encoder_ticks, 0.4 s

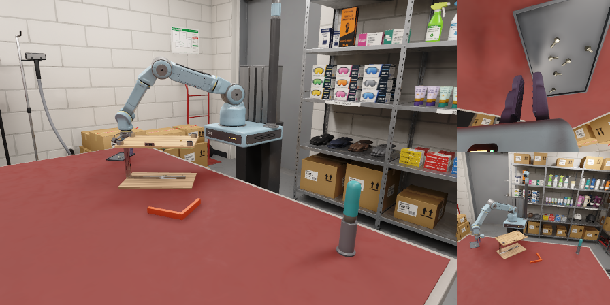R joints 22 65 -15 85 16 39 81, 558 -302 32, 0 0 -100, 62 -79 0, 15. Torso joints 588. Base. Camera 1219 1221 450, -66 -71 -26, -73 68 1
2295,2792,1872,3012,2230,2487,2975,15,588,0,0,2048

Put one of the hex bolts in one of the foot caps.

2307,2815,1889,2916,2129,2555,2843,20,588,0,0,2048
